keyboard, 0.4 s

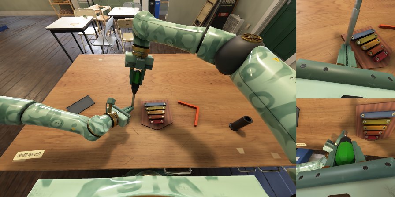R -57 321 338, -20 93 -30, 96 25 15, 34. L -94 465 283, 49 50 71, 83 0 -56, 1. Base. Camera 542, 0 80 60, 100 0 0

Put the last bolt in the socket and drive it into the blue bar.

R> r1 x34 L> d1 f1 w1 z12
